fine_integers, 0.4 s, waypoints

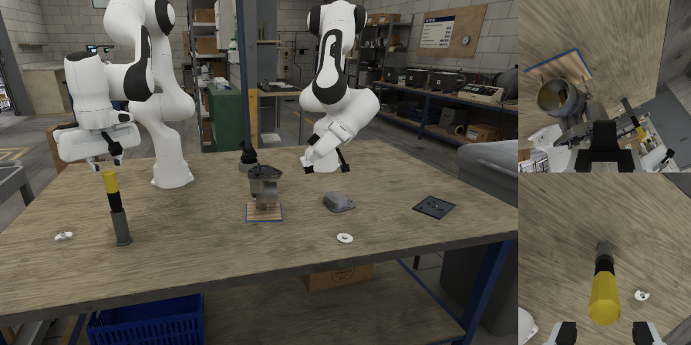R 481 -488 1023, 0 0 -100, 55 -83 0, 46. L 495 105 976, 1 -71 -70, 86 -36 37, 21. Camera 1310 -239 1325, -89 20 -40, 22 98 -1
48074,-48850,102345,30085,9032,2,4600,49519,10491,97621,20916,11883,-4833,2115

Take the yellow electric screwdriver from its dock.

48062,-48862,102353,30085,9027,7,4600,45870,3042,97978,17520,15627,-8721,1137
